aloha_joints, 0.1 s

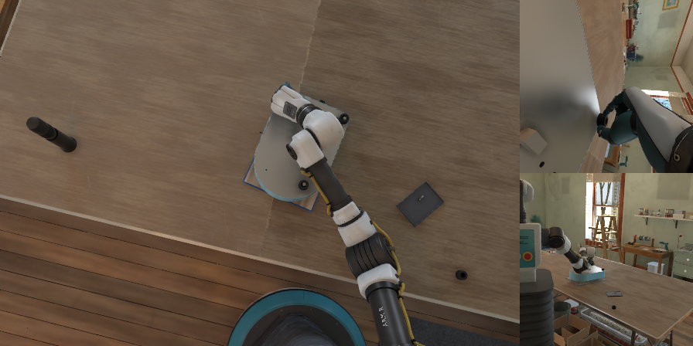R joints 35 34 66 30 -45 -59, 629 -566 106, 36 -60 -72, 86 51 1, 11, tips 15 29 124, 16 67 125, 6 45 64, -10 43 57, -21 41 52. Torso joints 319. Base. Camera 384 -189 1259, 13 -14 -98, -73 -69 0
[0.609, 0.585, 1.145, 0.520, -0.785, -1.038, 0.12, 0.015, 0.029, 0.124, 0.016, 0.067, 0.125, 0.006, 0.045, 0.064, -0.010, 0.043, 0.057, -0.021, 0.041, 0.052, 0.319, 0.000, 0.000, 0.000]

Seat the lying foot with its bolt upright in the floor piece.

[0.612, 0.583, 1.139, 0.517, -0.786, -1.042, 0.00, 0.016, 0.036, 0.123, 0.016, 0.060, 0.123, 0.006, 0.045, 0.064, -0.011, 0.043, 0.057, -0.021, 0.041, 0.052, 0.319, 0.000, 0.000, 0.000]
